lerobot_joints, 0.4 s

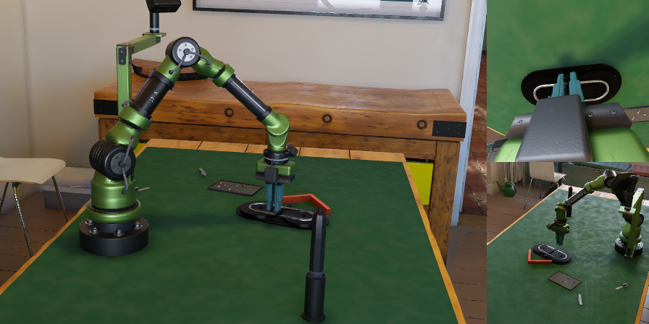R joints -45 34 -22 102 1 56 105, 380 200 814, -1 -1 -100, -97 25 0, 11. Camera 495 -1532 1449, -11 95 -29, 99 12 3
{"j1.pos": -44.8, "j2.pos": 33.5, "j3.pos": -21.9, "j4.pos": 101.7, "j5.pos": 0.9, "j6.pos": 56.1, "j7.pos": 105.0, "grip.pos": 12}

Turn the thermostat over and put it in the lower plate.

{"j1.pos": -45.2, "j2.pos": 37.3, "j3.pos": -21.8, "j4.pos": 100.9, "j5.pos": 4.3, "j6.pos": 52.7, "j7.pos": 109.4, "grip.pos": 9}
